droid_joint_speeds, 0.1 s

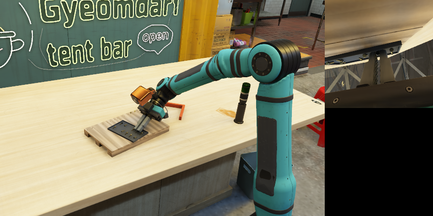R joints 0 9 116 54 80 -127, 633 181 46, -20 80 -57, -97 -24 0, 6. Base. Camera -257 784 725, 68 -56 -47, -60 -80 7

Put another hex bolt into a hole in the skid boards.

[0.00, -0.03, -0.03, -0.01, 0.03, 0.05, 1.00, 0.000, 0.000, 0.00]
